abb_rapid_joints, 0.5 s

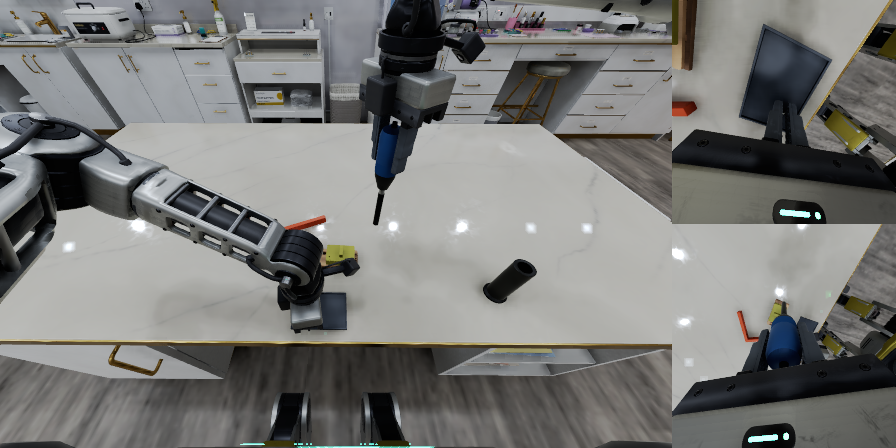R joints 115 27 -96 94 -68 93 -55, 431 -82 1052, 0 0 -100, -85 -53 0, 37. L joints 88 21 -118 121 -107 67 23, 289 53 777, -1 0 -100, -99 -17 1, 6. Torso joints 372. Base. Head 0 48. Camera 119 0 1243, 67 0 -74, 0 -100 0
T_ROB_R: MoveAbsJ [114.5,26.8,-96.5,94.3,-67.8,93.3,-55.5], vmax, fine, tool0;
T_ROB_R: g_MoveTo 37.4;
T_ROB_L: MoveAbsJ [87.9,20.8,-118.1,120.5,-107.0,66.7,23.3], vmax, fine, tool0;
T_ROB_L: g_MoveTo 6.2;
Set_torso [371.5];
Set_base [0.0,0.0,0.0];
Set_head [0.0,48.0];

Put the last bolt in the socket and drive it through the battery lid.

T_ROB_R: MoveAbsJ [114.6,26.8,-96.4,94.2,-67.7,93.4,-55.5], vmax, fine, tool0;
T_ROB_R: g_MoveTo 27.4;
T_ROB_L: MoveAbsJ [88.6,20.1,-118.6,120.1,-106.5,66.0,14.7], vmax, fine, tool0;
T_ROB_L: g_MoveTo 6.0;
Set_head [0.0,47.9];
